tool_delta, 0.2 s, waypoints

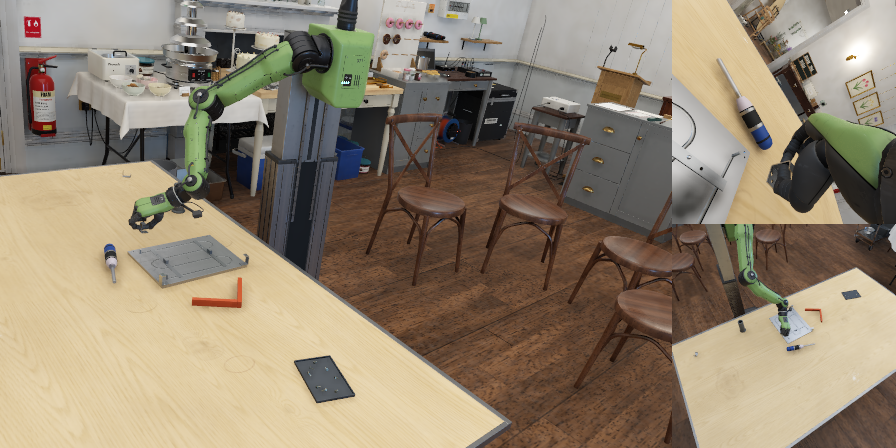R -479 828 1642, -44 87 22, -77 -24 -59, 0, tips 18 39 106, 20 50 107, 7 45 63, -10 43 56. Base. Camera 1657, 6 40 91, 99 -15 0

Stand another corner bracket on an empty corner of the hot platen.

R503503502500500500500t502509495i501492495m500500500r500499501 B500500500
